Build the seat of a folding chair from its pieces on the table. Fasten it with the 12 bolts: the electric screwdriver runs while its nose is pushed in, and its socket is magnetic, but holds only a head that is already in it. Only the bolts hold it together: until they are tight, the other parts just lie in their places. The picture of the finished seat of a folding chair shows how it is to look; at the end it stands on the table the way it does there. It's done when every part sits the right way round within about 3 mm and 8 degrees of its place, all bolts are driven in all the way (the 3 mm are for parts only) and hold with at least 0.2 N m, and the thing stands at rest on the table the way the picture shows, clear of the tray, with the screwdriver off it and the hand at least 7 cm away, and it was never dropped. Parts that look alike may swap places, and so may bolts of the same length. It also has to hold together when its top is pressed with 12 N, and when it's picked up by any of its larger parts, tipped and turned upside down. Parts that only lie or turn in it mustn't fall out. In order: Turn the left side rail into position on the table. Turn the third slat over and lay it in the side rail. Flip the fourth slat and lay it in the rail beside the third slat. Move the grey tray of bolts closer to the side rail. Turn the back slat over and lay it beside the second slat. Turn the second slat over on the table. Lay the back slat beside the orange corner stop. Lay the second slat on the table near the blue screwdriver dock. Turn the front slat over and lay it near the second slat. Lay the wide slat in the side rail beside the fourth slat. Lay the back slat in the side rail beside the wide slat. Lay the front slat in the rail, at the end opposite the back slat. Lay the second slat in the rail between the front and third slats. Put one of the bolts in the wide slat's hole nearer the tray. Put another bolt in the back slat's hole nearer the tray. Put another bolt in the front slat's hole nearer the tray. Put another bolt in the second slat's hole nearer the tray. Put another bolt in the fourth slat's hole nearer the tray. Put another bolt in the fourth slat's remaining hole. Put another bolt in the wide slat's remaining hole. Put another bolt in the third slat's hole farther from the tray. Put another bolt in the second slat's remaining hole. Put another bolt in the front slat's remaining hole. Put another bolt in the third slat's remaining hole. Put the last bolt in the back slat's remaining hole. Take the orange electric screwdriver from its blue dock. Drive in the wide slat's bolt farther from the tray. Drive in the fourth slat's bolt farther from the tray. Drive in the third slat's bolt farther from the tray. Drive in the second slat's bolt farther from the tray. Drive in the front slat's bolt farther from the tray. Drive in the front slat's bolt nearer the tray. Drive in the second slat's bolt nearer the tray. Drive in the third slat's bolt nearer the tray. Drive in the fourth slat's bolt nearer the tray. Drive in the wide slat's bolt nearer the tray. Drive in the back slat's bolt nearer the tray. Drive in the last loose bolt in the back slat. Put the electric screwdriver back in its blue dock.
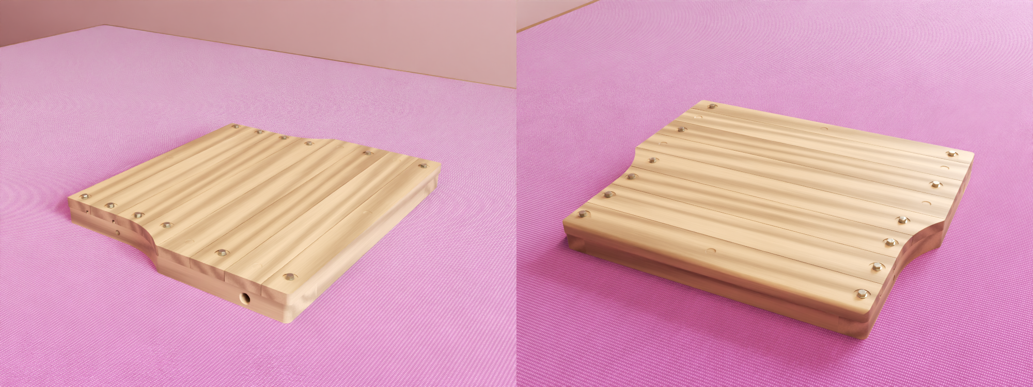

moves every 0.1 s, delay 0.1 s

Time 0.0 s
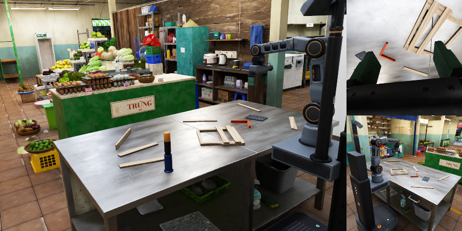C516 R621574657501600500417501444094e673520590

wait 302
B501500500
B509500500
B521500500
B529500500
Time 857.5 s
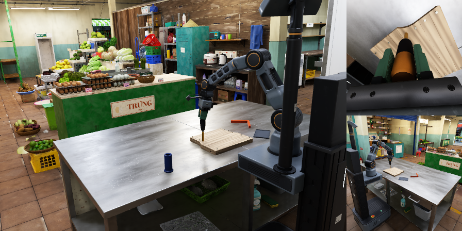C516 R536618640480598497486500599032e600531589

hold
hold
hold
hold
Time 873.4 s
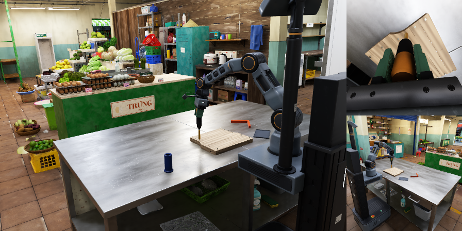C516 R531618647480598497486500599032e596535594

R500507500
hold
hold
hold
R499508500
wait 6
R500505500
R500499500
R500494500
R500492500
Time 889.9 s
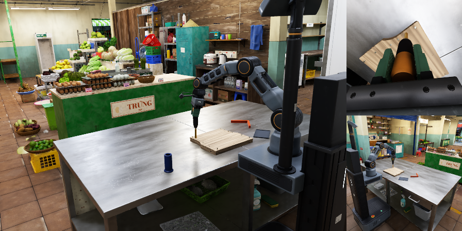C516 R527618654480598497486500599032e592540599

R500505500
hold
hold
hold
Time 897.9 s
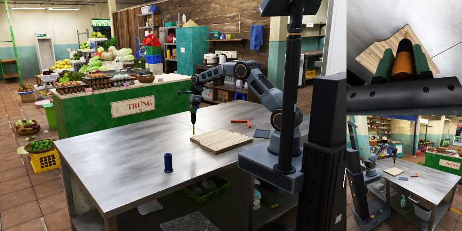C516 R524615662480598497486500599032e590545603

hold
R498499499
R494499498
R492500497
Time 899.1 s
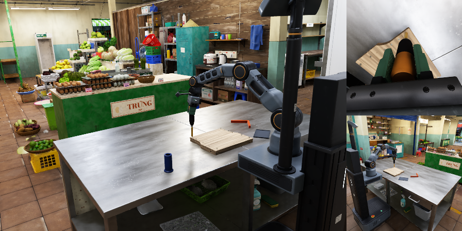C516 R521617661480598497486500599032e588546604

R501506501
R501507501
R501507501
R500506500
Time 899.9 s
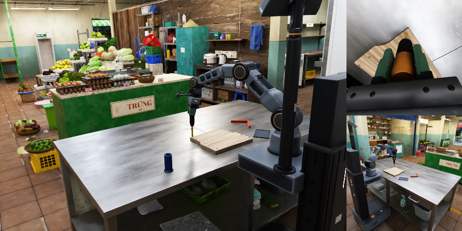C516 R522618661480598498486500599032e588546604

hold
R500506500
hold
R500505500
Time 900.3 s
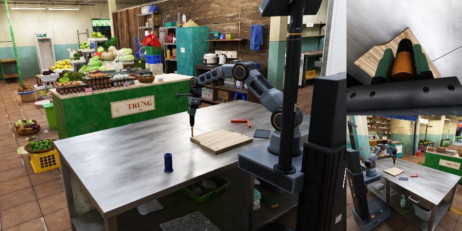C516 R522618661480598497486500599032e588546604

hold
hold
hold
hold
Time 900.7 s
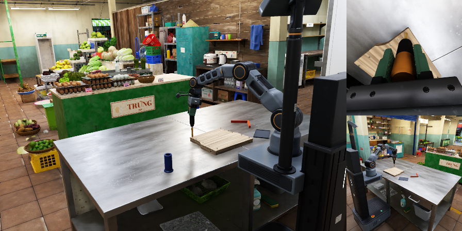C516 R522618661480598497486500599032e588546604

hold
hold
R500506500
R500506499
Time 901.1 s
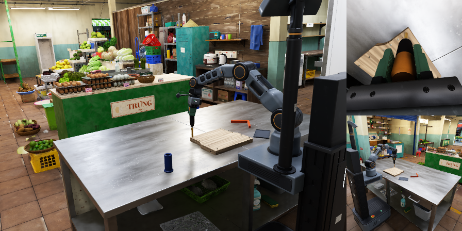C516 R522618661480598497486500599032e588546604

R500506499
hold
hold
hold
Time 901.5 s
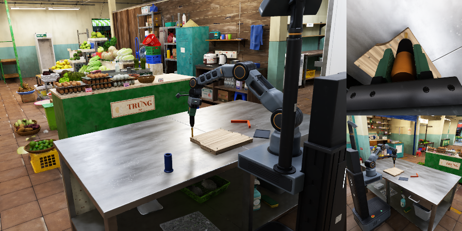C516 R522619661480598498486500599032e588546604

hold
hold
hold
hold
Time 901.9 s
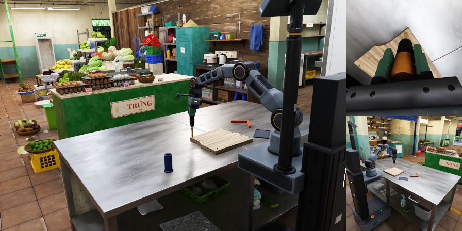C516 R522619661480598498486500599032e588546604

hold
hold
hold
R500505500
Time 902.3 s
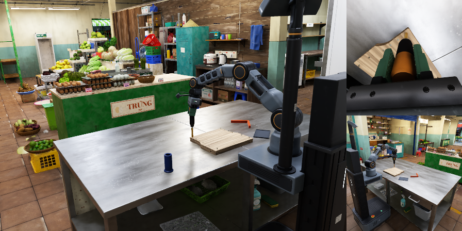C516 R522619661480598498486500599032e588546604

hold
hold
R500506500
hold
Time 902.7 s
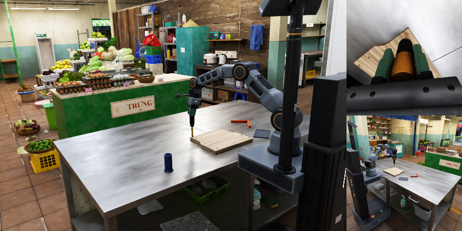C516 R522619661480598497486500599032e588547604

hold
hold
hold
hold
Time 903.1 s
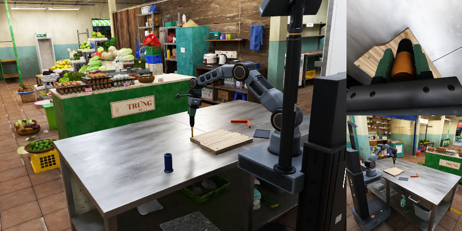C516 R522619661480598497486500599032e588547604

R500505499
hold
hold
R500506500
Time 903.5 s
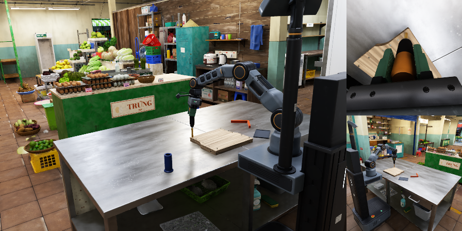C516 R522619661480598498486500599032e588547604

hold
hold
hold
hold
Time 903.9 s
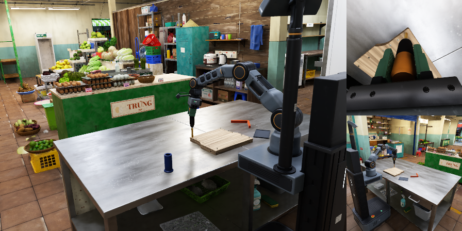C516 R522619661480598497486500599032e588547604

hold
R500506499
hold
hold
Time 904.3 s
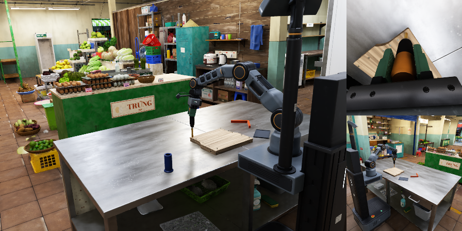C516 R522620661480598498486500599032e588547604

hold
hold
R500505500
hold
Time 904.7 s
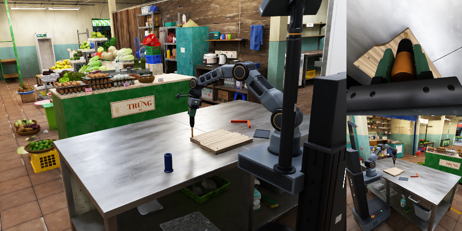C516 R522620661480598498486500599032e588547604

R500506500
hold
hold
hold
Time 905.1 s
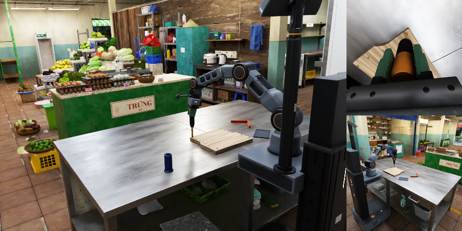C516 R522620661480598497485500599032e588547604

hold
hold
hold
hold
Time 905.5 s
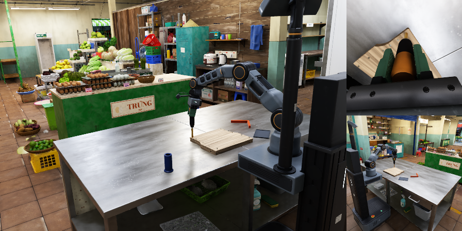C516 R522620661480598497486500599032e588547604

hold
hold
hold
hold
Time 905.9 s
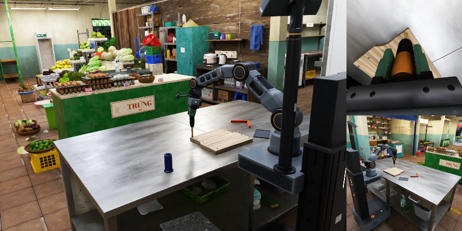C516 R522620661480598497486500599032e588547604

hold
hold
R500502500
R500492500
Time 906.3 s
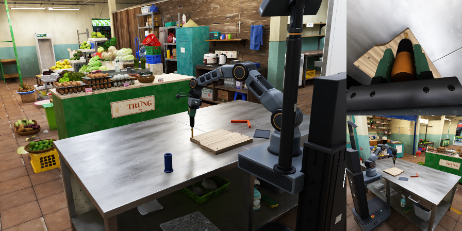C516 R522620661480598497486500599032e588547604

R503483502
R516479510
R531479518
R540489524
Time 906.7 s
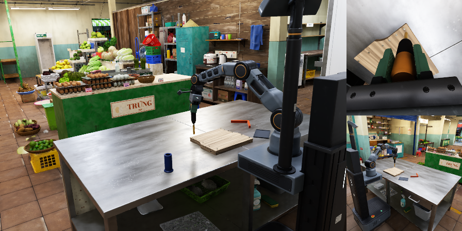C516 R526613664480598497486500599032e590545604

R543497526
R543500528
R543500529
R543499529
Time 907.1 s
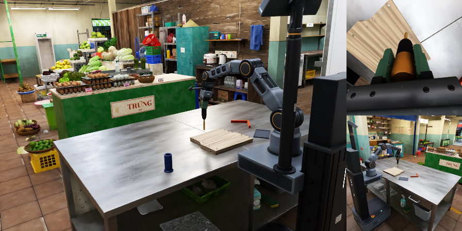C516 R544612676480598497486500599032e598543608

R544498528
R545498526
R544499524
R540500522
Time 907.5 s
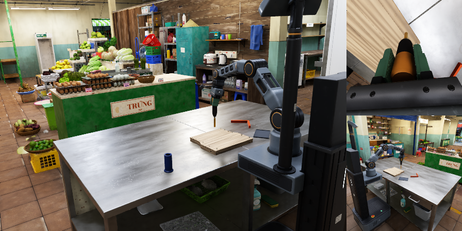C516 R563611689480598497486500599032e605545614

R533501519
R521505512
R510509506
R503506502
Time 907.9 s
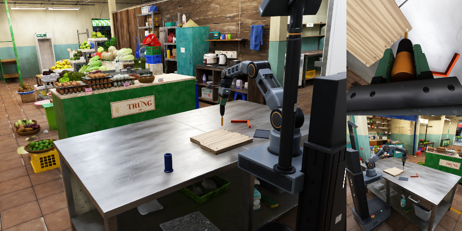C516 R575613696480598497486501599032e610547618

R501501500
hold
hold
hold
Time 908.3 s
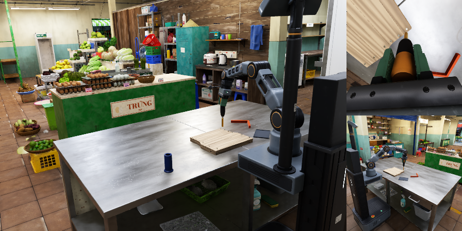C516 R575614696480598497486500599032e611548619

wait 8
R497499501
R492500502
R491501502
R494502501
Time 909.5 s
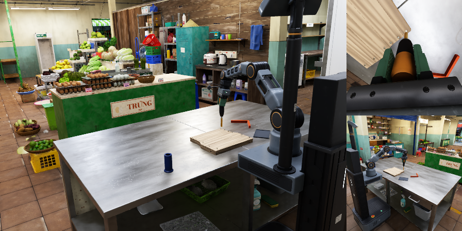C516 R573615696480598497486500599032e610549619

R498502501
R500503500
R500504500
R500503500
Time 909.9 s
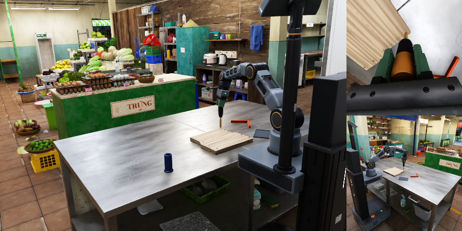C516 R572616697480598497486500599032e609550620

R500503499
R500504499
R501505499
R501506499500500500500
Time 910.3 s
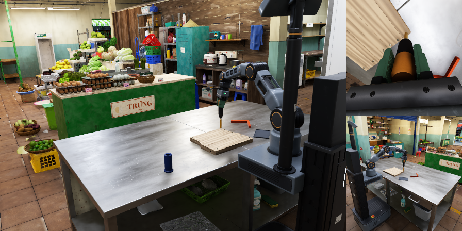C516 R572617697480598497486500599032e609550620

R501507499
R500507499
R499507500
hold
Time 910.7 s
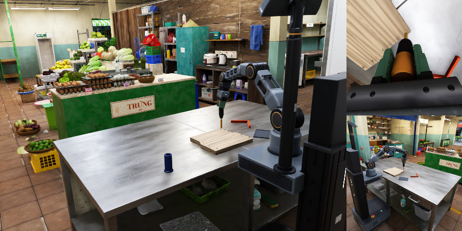C516 R573618696481598497486500599032e609550620

hold
hold
hold
hold
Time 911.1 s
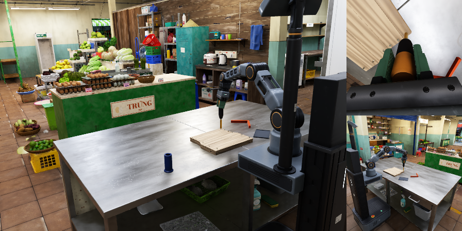C516 R573618696480598497486501599032e609550620

R500506501
hold
hold
hold
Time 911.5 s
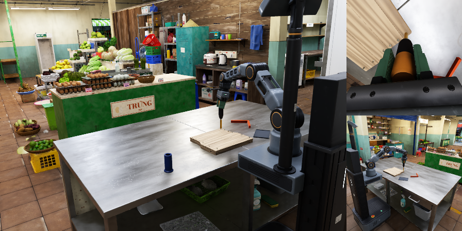C516 R573618696480598496486501599032e609550620

hold
hold
hold
hold
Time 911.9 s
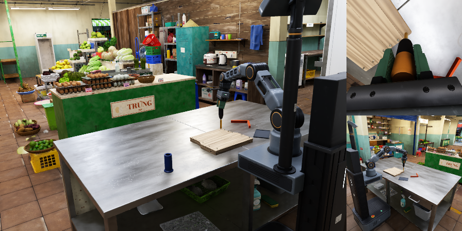C516 R573618696480598496486501599032e609550620

hold
R500506500
hold
hold
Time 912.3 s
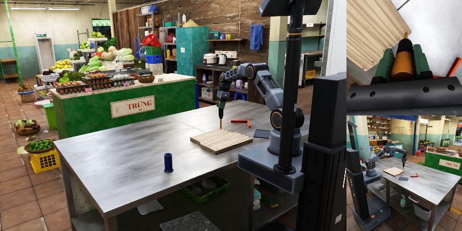C516 R573619696480598497486500599032e609550620

hold
R500506501
hold
hold
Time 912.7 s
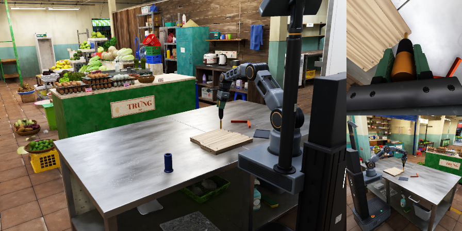C516 R573619696480598497486500599032e609550620

hold
hold
hold
hold
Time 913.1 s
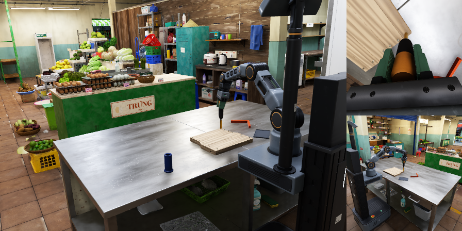C516 R573619696480598497486501599032e609550620

hold
hold
hold
hold
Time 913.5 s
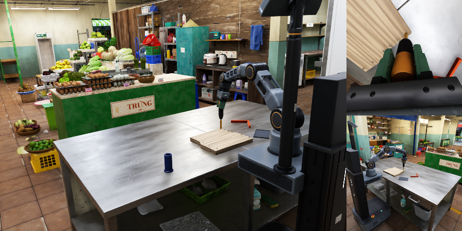C516 R573619696480598497486501599032e609550620

hold
R500506500
hold
R499505501
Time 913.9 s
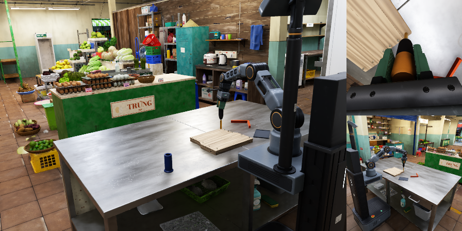C516 R573619696480598497486500599032e609550620

hold
hold
hold
R500506501
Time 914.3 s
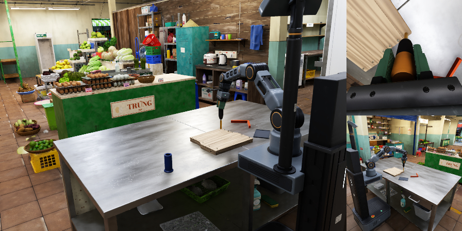C516 R573619696480598497486501599032e609550620

hold
hold
hold
hold
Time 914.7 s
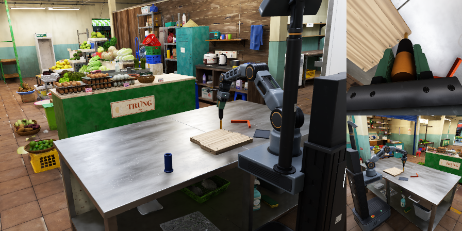C516 R573619696480598496486501599032e609551620

hold
hold
hold
R500506500
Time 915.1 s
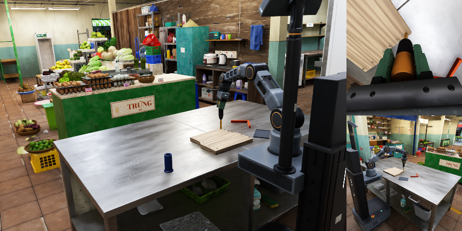C516 R573619696480598496486501599032e609551620

hold
hold
hold
hold
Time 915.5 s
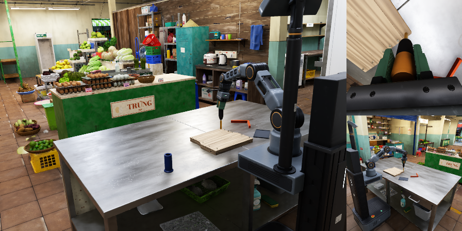C516 R573620696480598497486500599032e609550620

hold
R499505501
hold
hold
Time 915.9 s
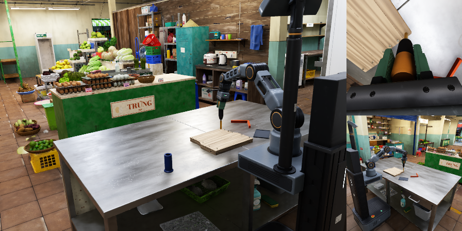C516 R572620696480598497486501599032e609550620

hold
R500505501
hold
hold
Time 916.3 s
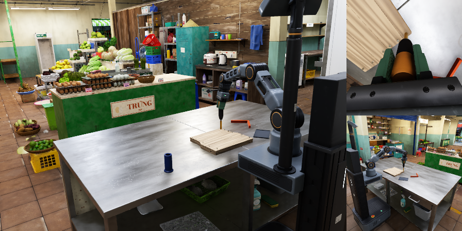C516 R573620696480598496485501599032e609551620

hold
hold
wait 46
R500504501
R500495501
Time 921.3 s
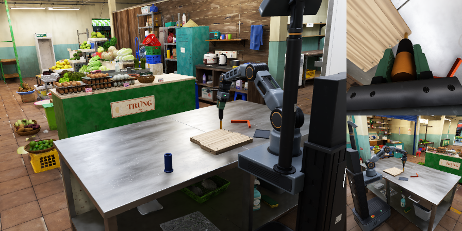C516 R573620696480598496486501599032e609551620

R502485500
R510484491
R519486480
R519493480
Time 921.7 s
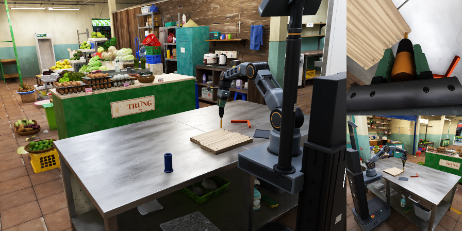C516 R574616695480598497486500599032e610547618

R513499487
R506501494
hold
hold
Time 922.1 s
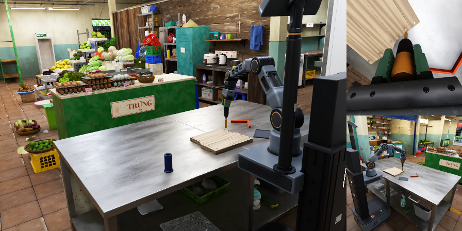C516 R580614689480598497486500599032e614541613

hold
hold
hold
hold
